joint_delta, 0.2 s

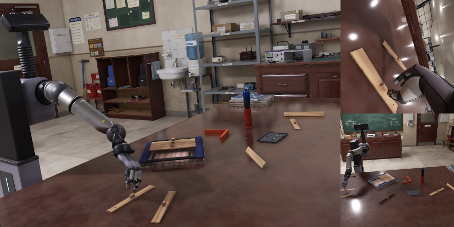R joints 76 123 54 57 -104 -31 45, -97 -762 44, -34 -1 -94, -5 -100 2, 7, tips 12 25 104, 13 54 105, 6 36 62, -8 34 55. Torso joints 729. Base. Camera -891 -1633 526, 75 63 -20, 62 -78 -11

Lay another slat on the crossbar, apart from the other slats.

R543490455489460511537499t500500500i500499500m500500500r500500500 T501
